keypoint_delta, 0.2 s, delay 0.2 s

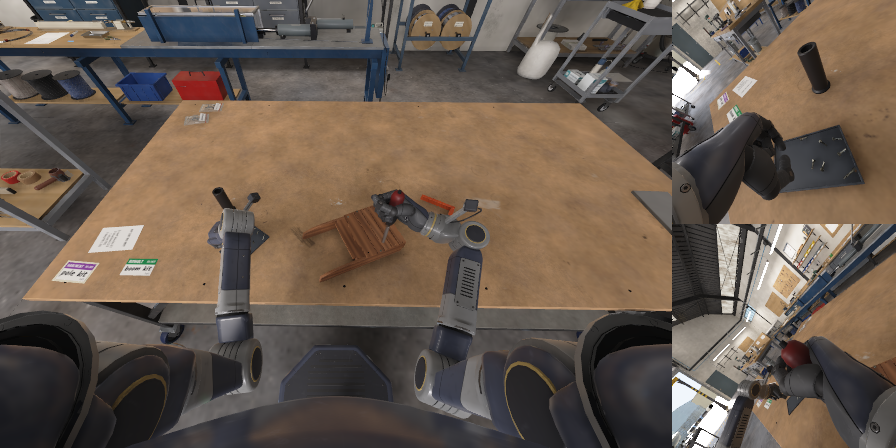R 79 416 332, -97 -3 -23, -23 -6 97, 0, tips 35 65 102, 20 38 68, 5 37 68, -9 32 64, -22 31 61. L -333 642 380, 2 100 9, 94 1 -35, 1, tips 18 -36 106, 18 -58 108, 6 -44 74, -10 -40 66, -22 -40 59. Base. Head 0 55. Camera 698, 0 82 57, 100 0 0

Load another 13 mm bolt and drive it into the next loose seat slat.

R500499500500501500500501500t499504497i501508487m500506489r499509491l499511486 L525528480502500511490501498t500500500i499500500m500500500r500500500l500500500 B500500500
